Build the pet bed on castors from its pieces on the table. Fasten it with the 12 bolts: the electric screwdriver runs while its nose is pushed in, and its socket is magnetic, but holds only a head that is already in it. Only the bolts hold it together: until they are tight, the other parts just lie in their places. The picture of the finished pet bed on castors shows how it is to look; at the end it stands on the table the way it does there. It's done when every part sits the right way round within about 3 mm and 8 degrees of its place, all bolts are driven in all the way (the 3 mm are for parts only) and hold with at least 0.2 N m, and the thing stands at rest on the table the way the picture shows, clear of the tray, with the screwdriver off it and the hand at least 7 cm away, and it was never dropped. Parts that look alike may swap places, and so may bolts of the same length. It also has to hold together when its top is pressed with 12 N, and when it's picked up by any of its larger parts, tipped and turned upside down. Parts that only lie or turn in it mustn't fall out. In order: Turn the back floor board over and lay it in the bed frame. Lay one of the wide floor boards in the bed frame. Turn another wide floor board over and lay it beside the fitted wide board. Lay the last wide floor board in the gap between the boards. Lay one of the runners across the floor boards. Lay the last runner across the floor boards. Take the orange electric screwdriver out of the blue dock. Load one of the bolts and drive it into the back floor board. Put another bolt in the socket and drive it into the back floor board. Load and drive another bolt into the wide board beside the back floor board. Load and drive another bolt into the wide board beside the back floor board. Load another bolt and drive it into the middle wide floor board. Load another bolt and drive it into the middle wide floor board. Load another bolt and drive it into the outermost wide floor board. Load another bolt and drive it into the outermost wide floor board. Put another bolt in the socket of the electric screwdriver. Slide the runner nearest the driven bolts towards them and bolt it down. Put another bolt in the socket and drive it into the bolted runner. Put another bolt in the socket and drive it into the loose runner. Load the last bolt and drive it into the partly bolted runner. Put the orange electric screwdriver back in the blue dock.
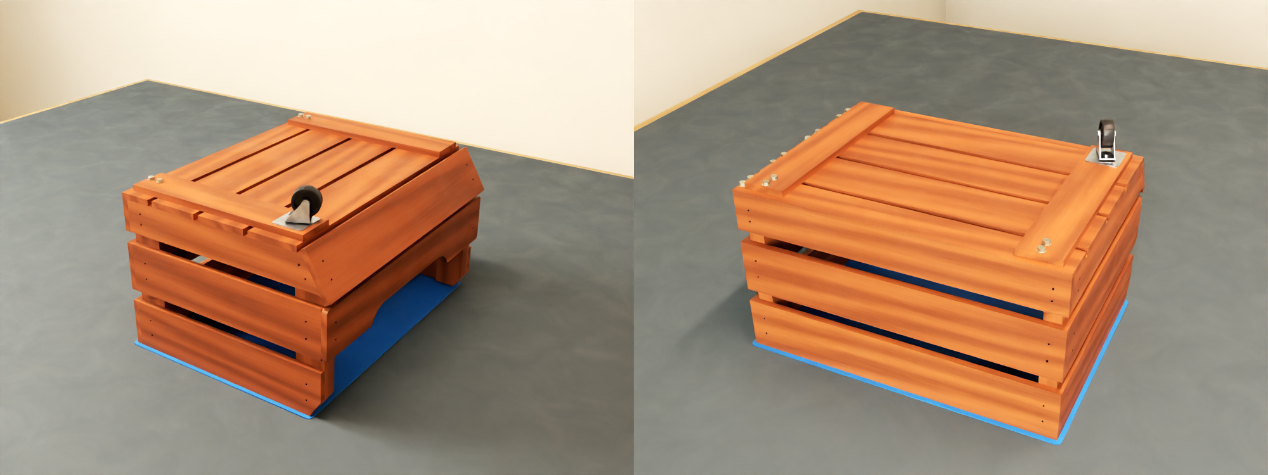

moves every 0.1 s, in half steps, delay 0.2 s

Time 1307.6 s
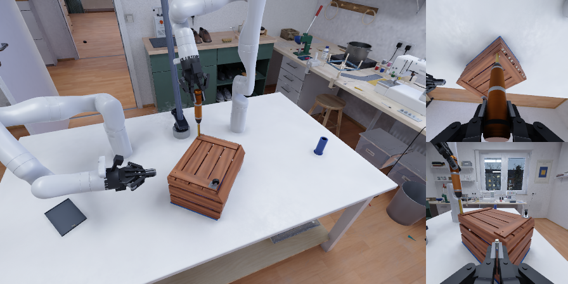C540 R446654392593515534534500406002e317594396 L488609450522587456589501547030e541523515

hold
hold
hold
hold
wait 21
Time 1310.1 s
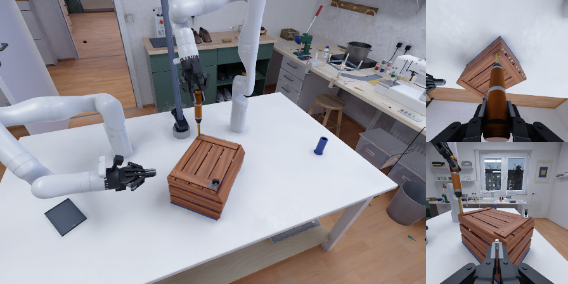C540 R446654392593515534534500406002e317594396 L488609450522587456589501547030e541523515

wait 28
L502506502
L502504502
L502494502
L502484500
